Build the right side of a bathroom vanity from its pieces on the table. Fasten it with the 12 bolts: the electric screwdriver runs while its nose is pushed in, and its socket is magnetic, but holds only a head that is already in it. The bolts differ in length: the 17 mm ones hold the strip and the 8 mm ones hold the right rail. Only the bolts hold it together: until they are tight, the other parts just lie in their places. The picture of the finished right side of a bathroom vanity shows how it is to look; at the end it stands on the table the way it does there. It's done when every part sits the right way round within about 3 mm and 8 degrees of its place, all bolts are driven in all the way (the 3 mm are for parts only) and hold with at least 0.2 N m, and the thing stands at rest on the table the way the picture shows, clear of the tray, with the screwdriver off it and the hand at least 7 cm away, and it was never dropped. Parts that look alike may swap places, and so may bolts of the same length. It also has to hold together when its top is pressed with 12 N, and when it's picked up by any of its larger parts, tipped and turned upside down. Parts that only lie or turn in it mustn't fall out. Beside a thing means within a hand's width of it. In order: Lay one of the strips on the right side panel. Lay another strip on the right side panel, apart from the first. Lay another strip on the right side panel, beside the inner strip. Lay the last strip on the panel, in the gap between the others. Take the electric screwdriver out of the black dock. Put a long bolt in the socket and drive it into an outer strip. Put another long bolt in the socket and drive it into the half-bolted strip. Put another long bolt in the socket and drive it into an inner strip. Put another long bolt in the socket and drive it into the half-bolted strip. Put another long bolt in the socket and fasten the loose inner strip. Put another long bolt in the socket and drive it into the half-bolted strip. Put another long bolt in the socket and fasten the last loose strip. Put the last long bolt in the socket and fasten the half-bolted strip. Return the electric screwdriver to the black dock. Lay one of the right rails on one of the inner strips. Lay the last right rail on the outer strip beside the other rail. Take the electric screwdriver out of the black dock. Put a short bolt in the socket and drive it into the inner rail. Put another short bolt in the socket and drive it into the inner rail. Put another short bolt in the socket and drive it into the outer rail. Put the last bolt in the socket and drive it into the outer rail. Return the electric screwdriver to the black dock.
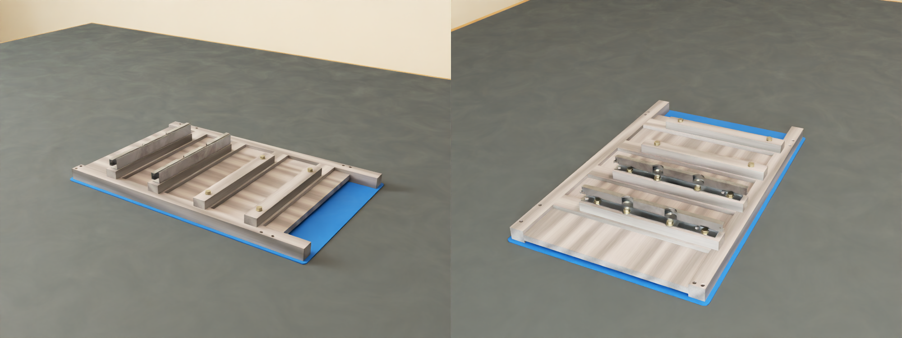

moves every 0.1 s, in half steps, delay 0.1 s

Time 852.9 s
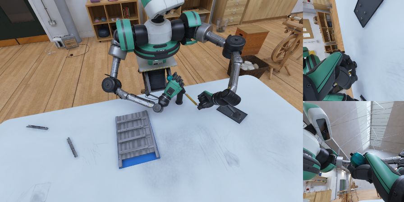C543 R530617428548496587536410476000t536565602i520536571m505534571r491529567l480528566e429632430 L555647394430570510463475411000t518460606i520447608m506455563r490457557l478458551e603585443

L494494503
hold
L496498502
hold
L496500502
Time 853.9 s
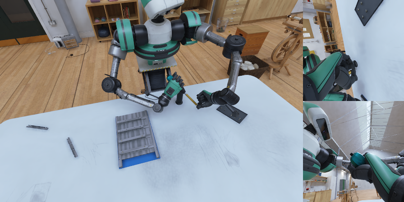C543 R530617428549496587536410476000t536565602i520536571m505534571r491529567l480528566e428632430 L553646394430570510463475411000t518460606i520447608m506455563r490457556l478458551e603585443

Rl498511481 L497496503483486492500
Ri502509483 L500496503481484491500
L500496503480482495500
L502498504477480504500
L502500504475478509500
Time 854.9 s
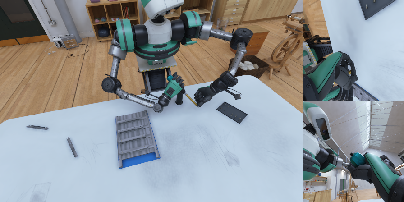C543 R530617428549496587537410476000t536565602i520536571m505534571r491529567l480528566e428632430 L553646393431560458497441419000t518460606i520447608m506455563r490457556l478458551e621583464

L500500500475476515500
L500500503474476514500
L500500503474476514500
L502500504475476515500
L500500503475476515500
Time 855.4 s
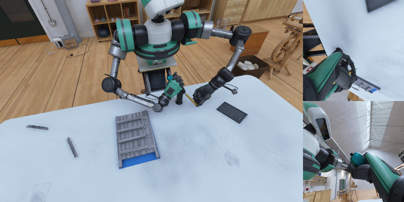C543 R530617428549497587537410476000t536565602i520536571m505534571r491529567l480528566e428632430 L553645392437538433521425437000t518460606i520447607m506455563r490457556l478458551e627585479

L497502503474478514500
L497502503474478514500
L496502502474476517500
L497502500474476517500
L497502500475476515500
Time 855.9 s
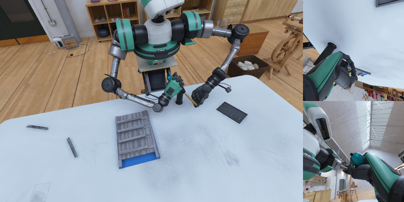C543 R530617428549497587537410476000t536565602i520536571m505534571r491529567l480528566e428632430 L553645392450513414543418463000t518460606i520447607m506455563r490457556l478458551e629587490

L499500501482478511500
R499498501499498499500 L499500504494482503500
L497498503504486498500
L500498500507488498500i500506497
R501498501 L504500498504492498500
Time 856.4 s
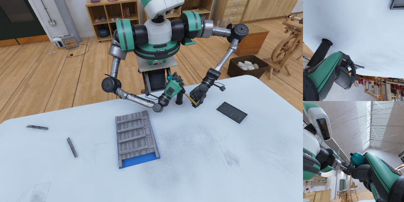C543 R530617428549497587536410476000t536565602i520536571m505534571r491529567l480528566e428632430 L554644392463503407552418477000t518460606i520447607m506455563r490457556l478458551e629587493

R501498501
L503500500501498499500
Ri501509484
hold
hold
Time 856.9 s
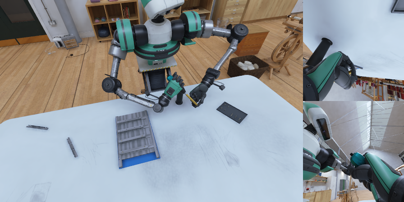C543 R530617428548496587536410476000t536565602i519536571m505534571r491529567l480528566e429632430 L554645392467505406552418477000t518460606i519447608m506455563r490457556l478458551e629588493

Rr498511485
hold
hold
hold
L500500500
hold
hold
hold
Ri502509483
hold
hold
Rr499511485
Rl498511482
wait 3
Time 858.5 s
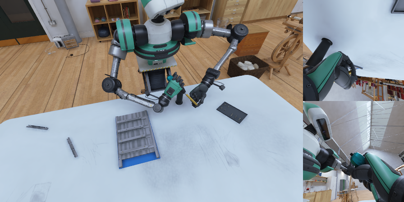C543 R530617428548496587536410476000t536565602i520536571m505534571r491529567l479528566e429632430 L555645392467505406552418477000t518460606i519447608m506455563r490457556l478458551e629588493

hold
Rl499511481
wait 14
Lt500494497
hold
hold
hold
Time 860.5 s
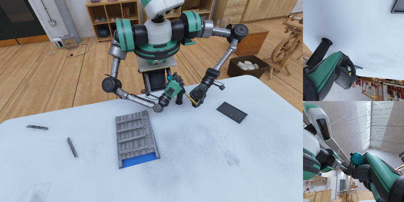C543 R530617428548496587536410476000t536565602i520536571m505534571r491529567l480528566e429632430 L555645392467505406552418477000t518460606i519447608m506455563r490457556l478458551e629588493

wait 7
Li501506496
hold
Ri502509484 Lt501495497
Rr499511484
hold
L500500500i501505497
Lt500498499i500502499
Lt500501500i500499500
hold
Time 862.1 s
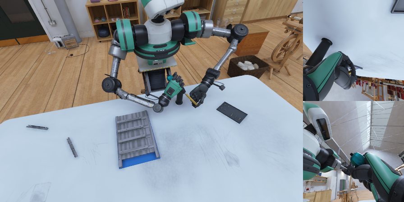C543 R530617428548496587536410476000t536565602i520536571m505534571r491529567l480528566e429632430 L555645392467505406552418477000t518460606i519447608m506455563r490457556l478458551e629588493

L500500500t500502500i500498500
Lt500503500i499497500
Lt500504500i499496500
Li499496500m500501502r500501502l500501501
Lt500501500m500501506l500502504
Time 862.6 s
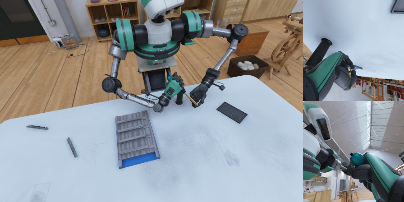C543 R530617428548496587536410476000t536565602i520536571m505534571r491529567l480528566e429632430 L555645392467505406552418477000t517464606i518443608m506455563r490457556l478458551e629588493

Lm500502507r500502506l500501503
Lt500501500i500498500m500501507r500501504l501501505
Lt500503500i500497500m500500502l500500503
Lm500500502r500500502l500500503
Lm500500502r500500502l500500502
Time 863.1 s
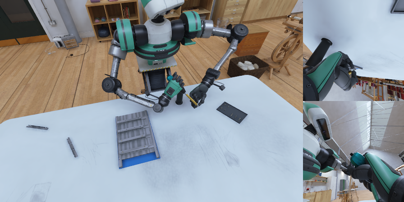C543 R530617428548496588536410476000t536565602i520536571m505534571r491529567l480528566e429632430 L555645392467505406552418477002t517465606i518440608m506457571r490459562l479460556e629588493

Lm500499504
L503500506r500500502l500500501
L507502510r500500502l500500501
R493492505m501511486 L515504516
R486486509 L521506519r500500502l501501501
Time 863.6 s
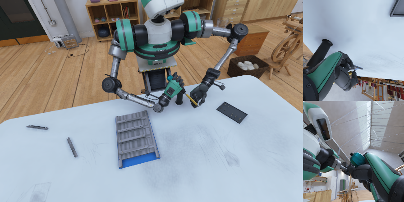C543 R530617428548496588536410476000t536565602i520536571m505534571r491529567l480528566e429632430 L556645393467506406552418477005t517467606i518438608m506456574r490459565l478460559e629587494

R482486508 L523506522
R482488505500502500500 L525508523497500500500
R483488495503504503500m500511486 L523506516497504494500
R481490485507508507500 L522502509497510489500i500501500
R479490475512510508500 L523500502497518483500
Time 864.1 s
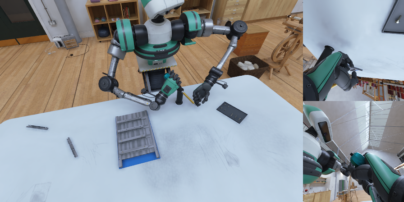C543 R526614429550495586537411474000t536565602i520536571m506534571r491529567l480528566e424631431 L562647398465505406549416477005t517467606i518438608m506456574r490459566l479461560e630585500

R475492471513512509500 L523500499496524477500t500499501
R475490468513514509500m499511486 L523500496495526476500
R473490467513516509500 L523500496493528475500t500499500
R473490467513516509500 L524502498495528473500
R473490467515514511500 L524502498495526473500i500501500
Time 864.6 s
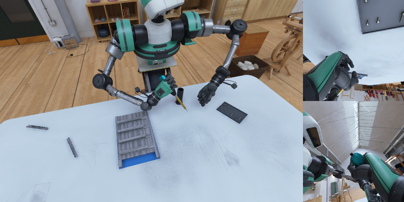C543 R519612420561489578540419458000t536565602i520536571m505534571r491529567l480528566e414628435 L567648398447510416526407473004t517466607i518439608m506456574r490459566l479461560e630584502

R473488467515514511500 L524502495495526473500t500499499i500502499m500500499r500500499
R473486467515514511500 L524502495496526475500t501496498i501505498m500500497r500500497l500500498
R473488467515516511500r498511485 L523500496496526475500t501495498i501506497l500500497e501492487
R472488468513516509500 L523500496495526473500t500497499i500504499m500500497r500500497l501500497
R472488468512514511500 L521500495495526473500t499502502i499498502m500500502r500500502l500500502
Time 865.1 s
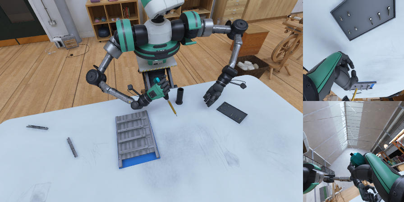C543 R513609411572485567540430441000t536565602i520536571m505534571r491529567l480528566e405623439 L572649398432521430497403474000t518462605i519444606m506456572r490460564l479461557e630583500

R473488467513514512500 L523502496496526475500t499503502
R476490467515514511500 L521500495495526473500r500500502l500500502
R476490467515516511500 L523498496495526473500r500500501l500500501
R476488467515516511500 L523498496495526473500
R476488467515514511500r499511485 L521498495496526475500t500499500i500501500
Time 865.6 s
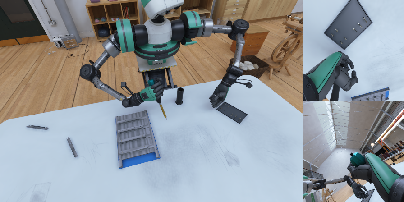C543 R506606401582484555537442427000t536565602i520536571m505534571r491529567l480528566e396617442 L578650397424535446469406483001t517465606i518442608m507456574r490460566l479461560e630582497

R476488467515514511500 L520500494496526475500
R475490466515516511500 L521500492495526473500
R473490467513516512500 L522500494495526473500
R473490467513514512500m500511486 L520500496493526475500
R473488467515514511500 L520500496493526475500
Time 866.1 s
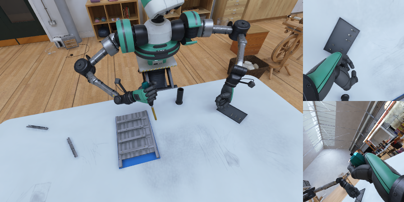C543 R500604392590485541532457416000t536565602i520536571m505534571r491529567l480528566e390609446 L583650396423551463446416497000t517464606i518442608m507456574r490460566l479461560e630582493

R473486467515516511500 L520500496495526473500
R475486468515516511500 L520498496496526475500
R476488470513514512500l499510480 L520498496496526475500
R478488468513514512500 L518498495495526473500
R476488467515516511500 L517498494495526473500
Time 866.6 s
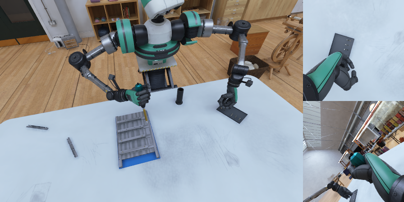C543 R493601383596489527523472407000t536565602i520536571m505534571r491529567l480528566e384600448 L589651396429567478429431516000t517464606i518442608m507456574r490460566l479461560e629581491

R478494471513514509500 L517500497495526473500
R481502474510512510500 L518500498495526473500
R487516482507508507500 L520500499496526475500e500490494
R493528493504504504500 L518500498496526475500
R497530500 L518500498493526475500
